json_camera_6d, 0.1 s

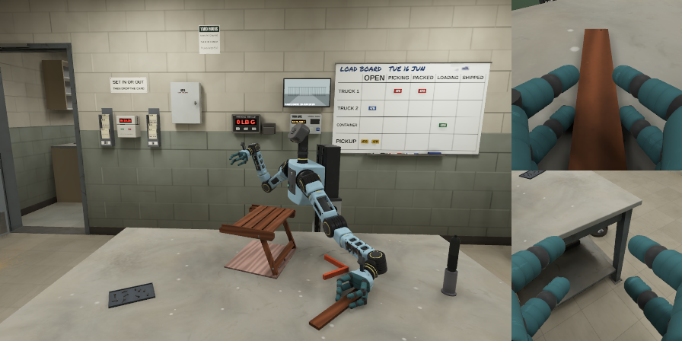R -139 -61 2043, -58 46 -67, -79 -11 60, 45, tips 18 -31 131, 19 31 131, -19 31 131, -19 -31 131. L 301 425 1017, -72 35 -60, -67 -14 73, 23, tips 19 19 131, 19 -20 131, -19 -25 132, -19 26 132. Base. Camera 625, 0 -98 -18
{"right": {"position": [-0.139, -0.061, 2.043], "rotation": [-0.205, -0.880, -0.429, -0.790, -0.110, 0.604], "gripper": 0.045, "thumb": [0.018, -0.031, 0.131], "index": [0.019, 0.031, 0.131], "middle": [-0.019, 0.031, 0.131], "ring": [-0.019, -0.031, 0.131]}, "left": {"position": [0.301, 0.425, 1.017], "rotation": [-0.175, -0.927, -0.331, -0.668, -0.136, 0.732], "gripper": 0.023, "thumb": [0.019, 0.019, 0.131], "index": [0.019, -0.020, 0.131], "middle": [-0.019, -0.025, 0.132], "ring": [-0.019, 0.026, 0.132]}, "base": [0.000, 0.000, 0.000]}

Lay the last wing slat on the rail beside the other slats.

{"right": {"position": [-0.140, -0.061, 2.042], "rotation": [-0.206, -0.879, -0.430, -0.790, -0.110, 0.603], "gripper": 0.046, "thumb": [0.018, -0.031, 0.131], "index": [0.019, 0.031, 0.131], "middle": [-0.019, 0.031, 0.131], "ring": [-0.019, -0.031, 0.131]}, "left": {"position": [0.300, 0.428, 1.017], "rotation": [-0.179, -0.926, -0.332, -0.668, -0.133, 0.732], "gripper": 0.017, "thumb": [0.019, 0.016, 0.131], "index": [0.019, -0.016, 0.131], "middle": [-0.019, -0.021, 0.130], "ring": [-0.019, 0.020, 0.131]}, "base": [0.000, 0.000, 0.000]}
